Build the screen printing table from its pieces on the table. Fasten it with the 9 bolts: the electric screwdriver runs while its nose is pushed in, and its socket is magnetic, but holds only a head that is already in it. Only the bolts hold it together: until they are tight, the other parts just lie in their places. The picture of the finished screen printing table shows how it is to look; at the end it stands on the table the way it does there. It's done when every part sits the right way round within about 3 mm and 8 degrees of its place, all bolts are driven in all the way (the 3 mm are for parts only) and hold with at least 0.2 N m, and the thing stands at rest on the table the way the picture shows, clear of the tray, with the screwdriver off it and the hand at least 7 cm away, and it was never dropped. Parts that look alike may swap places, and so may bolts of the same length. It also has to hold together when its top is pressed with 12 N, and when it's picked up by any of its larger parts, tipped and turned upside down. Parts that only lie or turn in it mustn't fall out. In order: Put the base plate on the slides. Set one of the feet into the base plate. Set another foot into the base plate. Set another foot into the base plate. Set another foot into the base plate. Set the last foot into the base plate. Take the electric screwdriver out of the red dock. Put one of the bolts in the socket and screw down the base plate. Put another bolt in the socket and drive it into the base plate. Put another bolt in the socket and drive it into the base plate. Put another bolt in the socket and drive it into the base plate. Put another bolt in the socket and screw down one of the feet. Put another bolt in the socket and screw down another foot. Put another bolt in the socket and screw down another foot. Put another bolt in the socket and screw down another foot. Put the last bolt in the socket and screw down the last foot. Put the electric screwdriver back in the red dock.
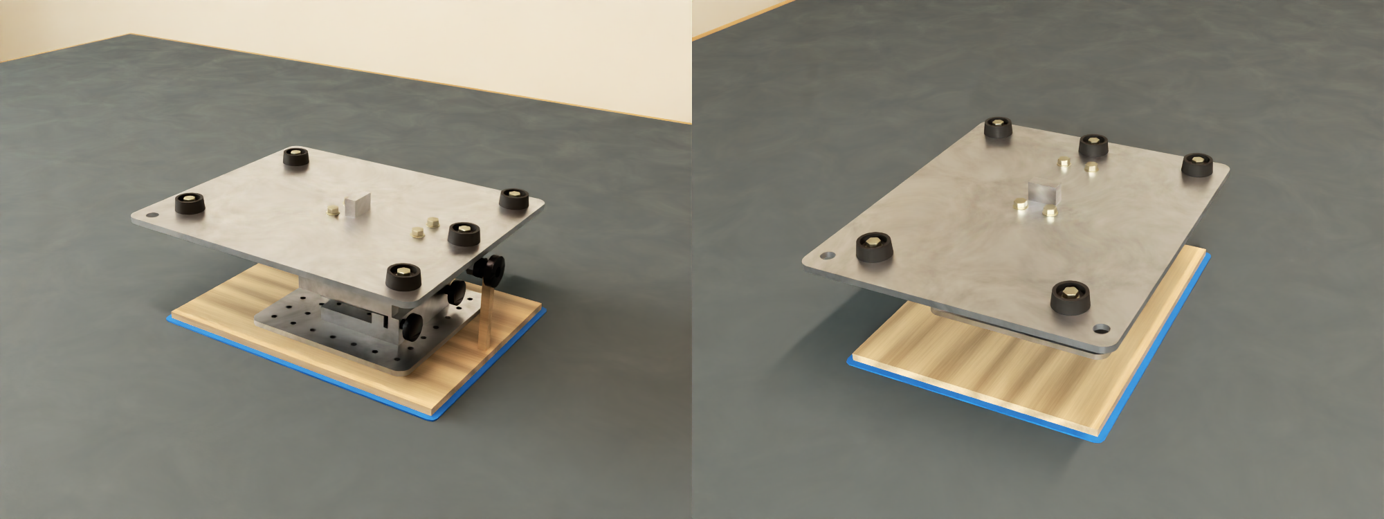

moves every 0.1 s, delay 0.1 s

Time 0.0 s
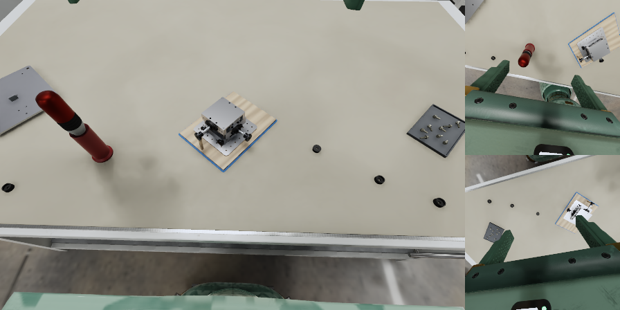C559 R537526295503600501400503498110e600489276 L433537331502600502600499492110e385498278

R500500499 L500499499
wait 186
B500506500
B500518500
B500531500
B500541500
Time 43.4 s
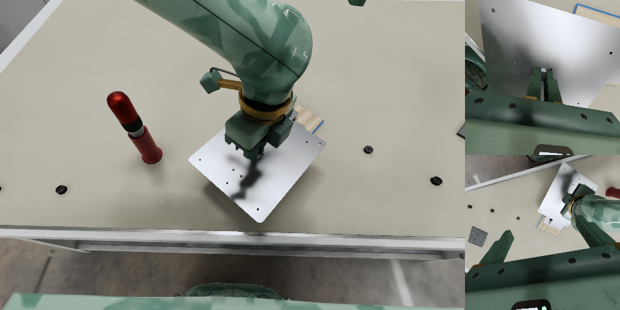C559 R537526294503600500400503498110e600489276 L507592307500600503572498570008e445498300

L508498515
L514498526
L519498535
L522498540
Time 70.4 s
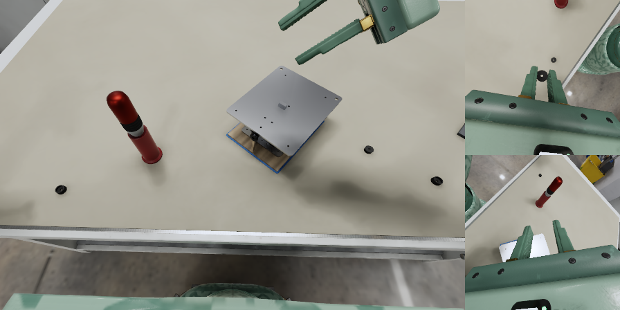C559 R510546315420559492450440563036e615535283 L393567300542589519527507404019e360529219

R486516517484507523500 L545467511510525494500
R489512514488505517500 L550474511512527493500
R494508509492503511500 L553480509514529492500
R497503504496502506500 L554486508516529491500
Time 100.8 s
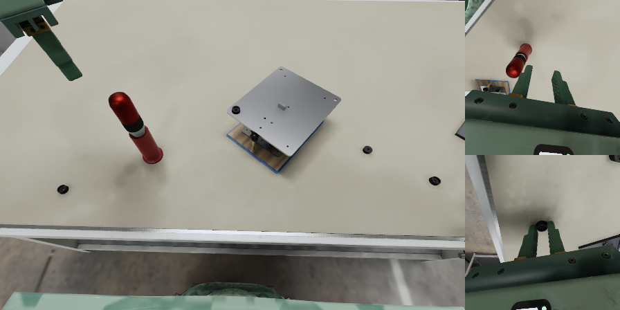C559 R638618288533594513456504590019e633545213 L432559324498600500442498581036e378525283

R500501498500500500495
hold
hold
hold
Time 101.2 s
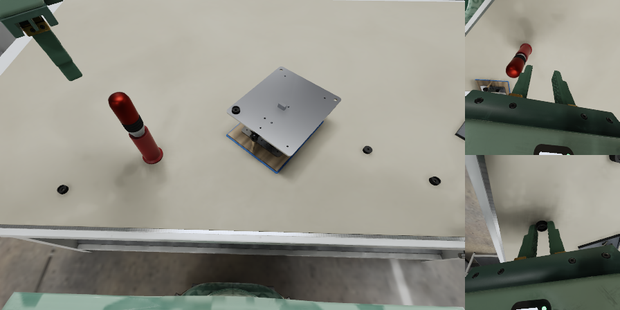C559 R638618287533593513455503589019e633545212 L432558324498600500442498581036e378525283

Re506452518
Le500500500
R496507501499500501500e504471517
hold
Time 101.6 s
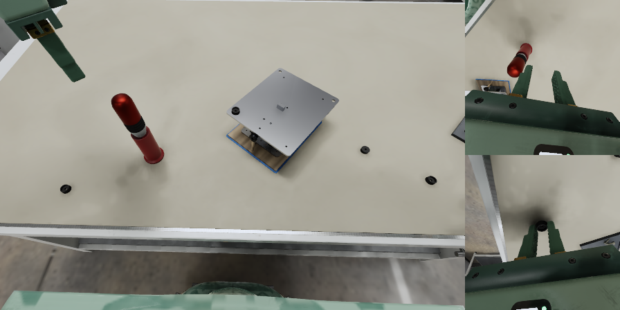C559 R638619288533593513456504590019e635536216 L432559325498600500442498581036e378525284

hold
hold
hold
hold
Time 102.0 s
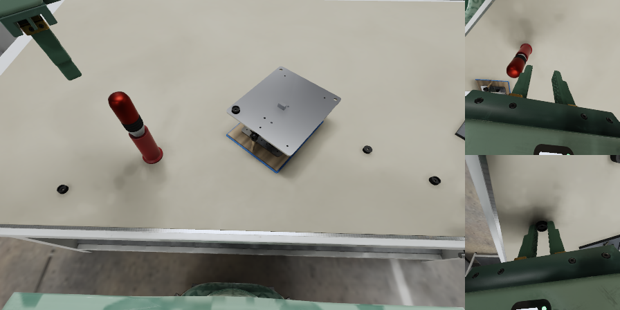C559 R638618287533594512456504590019e635533217 L432558324498600500442498581036e378525283

hold
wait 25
R501499500
R501493500
R498487501500499500500
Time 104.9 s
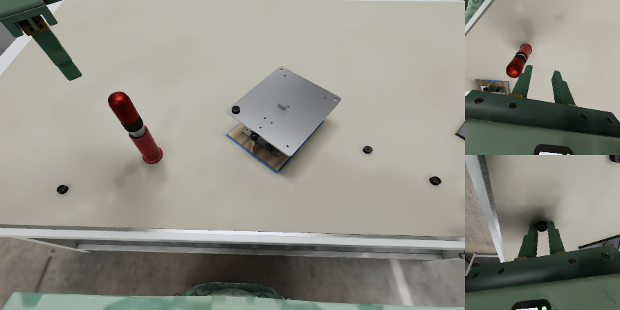C559 R638617287533594512456504590019e635533216 L432558324498600500442498581036e378525283

R488483506500497500500
R477483514499494501500
R467486523499491501500
R461488528499489501500
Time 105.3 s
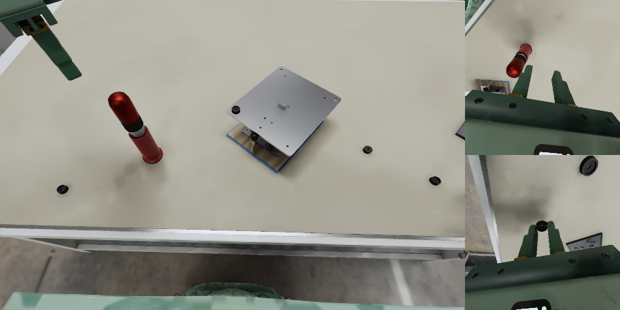C559 R631610292531594514450504586019e635533218 L432558324498600500442498581036e378525283

R460489528499488501500
R460490526499488501500
R461491525500488501500
R460491526500488501500
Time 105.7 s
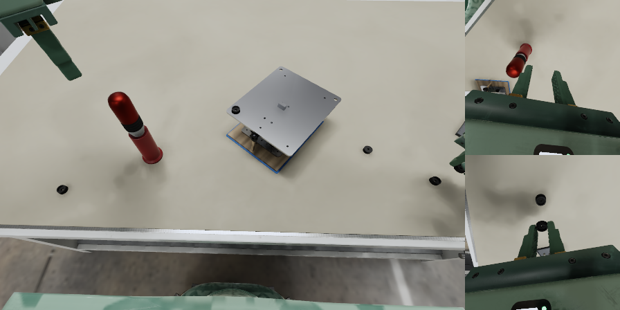C559 R614606304527595518435504576019e636536232 L432558324498600500442498581036e378525283

R458490527500488501500
R457489528500488501500e491503543
R459490528500487500500
R461490528501487500500
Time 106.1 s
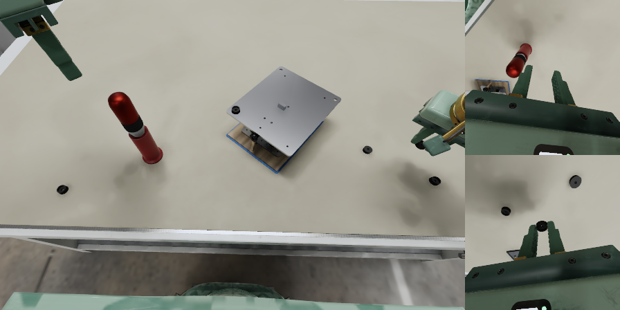C559 R596602316523595522423504563019e633539250 L432558324498600500442498581036e378525283

R461491528501488500500
R460490529501488500500
R459491528501488500500
R458491528501488500500
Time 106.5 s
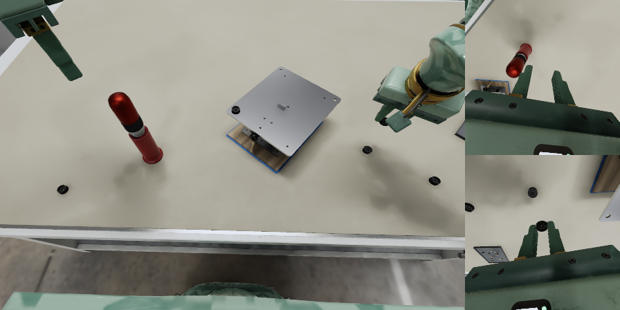C559 R579598328519595526412504548019e626540268 L432559324498600500442498581036e378525283

R458490529502488500500
R459489528502488500500
R462490525502489500500
R468493521501491500500
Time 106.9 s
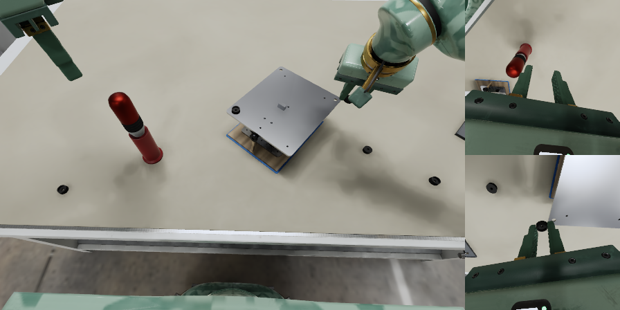C559 R561594341514594531405504531019e614539284 L432559324498600500442498581036e378525283

R479499513501494500500
R490503506501497500500
hold
hold
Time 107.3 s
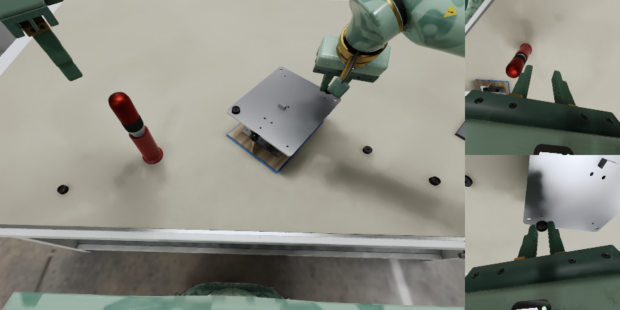C559 R553594346512594533403504524019e607538290 L432559324498600500442498581036e378525283

R500500499
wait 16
R500500500
R500504500
R499507499
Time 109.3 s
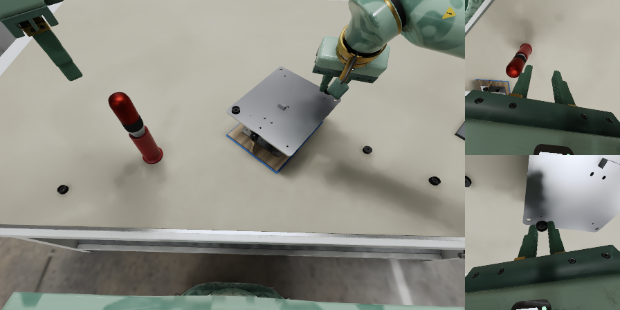C559 R553594347512594533403504524019e607539290 L432559324498600500442498581036e378525283

R499508499
R500507499
R500506500
R500504500
